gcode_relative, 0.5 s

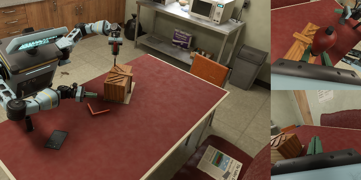R 513 193 209, 68 73 -10, 73 -68 0, 2. L 288 582 305, 53 -49 -69, -68 -73 0, 33. Base. Camera 1482 -586 1174, -51 63 -59, 73 68 8

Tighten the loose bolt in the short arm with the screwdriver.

T1 G91 G1 X0.0 Y0.0 Z0.0 A0.0 B0.0 C0.0 S0.0
T2 G91 G1 X-1.5 Y-0.6 Z-0.2 A0.0 B0.0 C0.0 S22.6
